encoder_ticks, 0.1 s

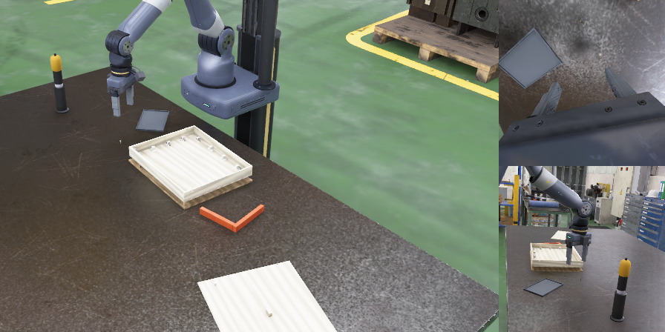R joints -10 38 82 0 60 -109, 531 79 113, 0 -1 -100, 88 48 -1, 80. Torso joints 430. Base. Camera 1514 1663 1062, -60 -60 -54, -73 68 5
1940,2482,2979,2046,2734,811,80,430,0,0,2048

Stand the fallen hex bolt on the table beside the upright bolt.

1877,2503,2989,2051,2698,900,80,430,0,0,2048
